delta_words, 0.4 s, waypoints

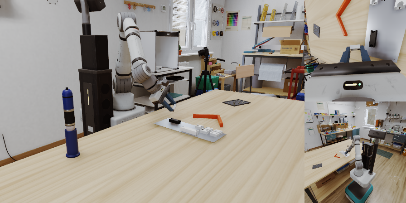R 96 310 1100, 64 74 22, -42 57 -70, 31. Base. Camera 1147, 0 25 97, 100 0 0

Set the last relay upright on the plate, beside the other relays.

R right 26 down 3 near 46 tipaway 22 cw 18 tipleft 9 close 7 B500500500
